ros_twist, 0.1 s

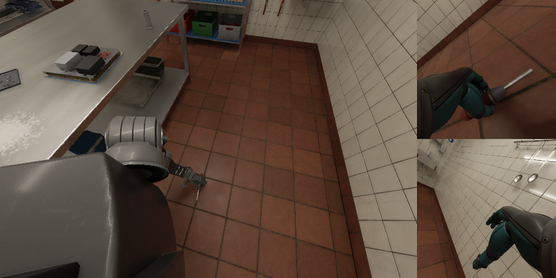R 568 -242 835, 47 17 -87, 82 29 50, 87, tips 15 -4 125, 21 98 125, 3 97 125, -13 98 122. L 145 321 71, -8 4 -100, -94 32 9, 30, tips 15 -25 124, 23 -70 125, 6 -70 125, -10 -43 56. Base. Head 80 60. Camera 171 66 1205, 9 49 -87, 98 -17 0

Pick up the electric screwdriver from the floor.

right_twist: {linear: {x: 0.004, y: 0.004, z: 0.083}, angular: {x: 0.00, y: 0.00, z: 0.00}}
right_gripper: {position: 0.087}
right_thumb: {thumb_x: 0.000, thumb_y: 0.000, thumb_z: 0.000}
right_index: {index_x: 0.000, index_y: 0.000, index_z: 0.000}
right_middle: {middle_x: 0.000, middle_y: 0.000, middle_z: 0.000}
right_ring: {ring_x: 0.000, ring_y: 0.000, ring_z: 0.000}
left_twist: {linear: {x: -0.002, y: -0.002, z: 0.085}, angular: {x: 0.00, y: 0.00, z: 0.00}}
left_gripper: {position: 0.015}
left_thumb: {thumb_x: 0.000, thumb_y: 0.000, thumb_z: 0.000}
left_index: {index_x: 0.000, index_y: 0.000, index_z: 0.000}
left_middle: {middle_x: 0.000, middle_y: 0.000, middle_z: 0.000}
left_ring: {ring_x: 0.000, ring_y: 0.000, ring_z: 0.000}
cmd_vel: {linear: {x: 0.000, y: 0.000}, angular: {z: 0.00}}
head: {pan: 0.00, tilt: 0.00}
